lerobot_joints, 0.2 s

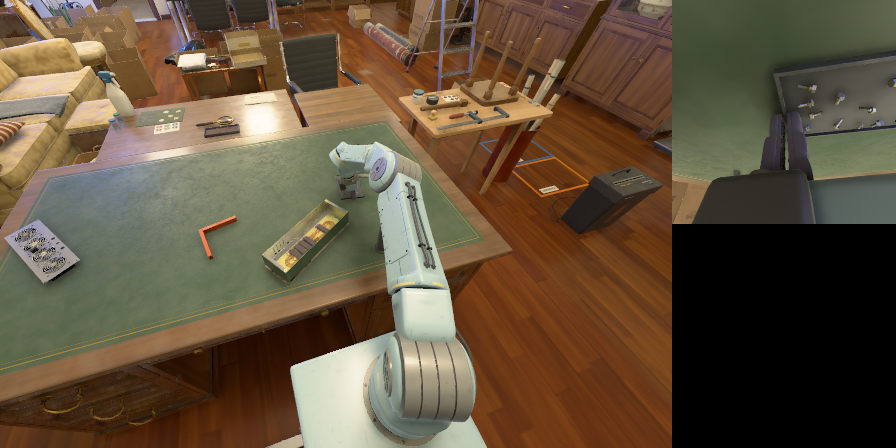R joints 20 78 32 51 -72 74 -90, 735 -141 777, -3 -22 -98, 100 -9 -1, 4. Torso joints 540. Base. Camera 13 161 1524, 62 -19 -76, -30 -95 0
{"j1.pos": 20.4, "j2.pos": 77.8, "j3.pos": 32.5, "j4.pos": 51.5, "j5.pos": -72.1, "j6.pos": 73.9, "j7.pos": -90.0, "grip.pos": 5, "t1.pos": 539.9, "forward.pos": 0.0, "left.pos": 0.0, "turn_left.pos": 0.0}

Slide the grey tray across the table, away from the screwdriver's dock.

{"j1.pos": 18.5, "j2.pos": 77.4, "j3.pos": 32.8, "j4.pos": 52.3, "j5.pos": -71.7, "j6.pos": 73.7, "j7.pos": -88.8, "grip.pos": 0, "t1.pos": 539.7, "forward.pos": 0.0, "left.pos": 0.0, "turn_left.pos": 0.0}
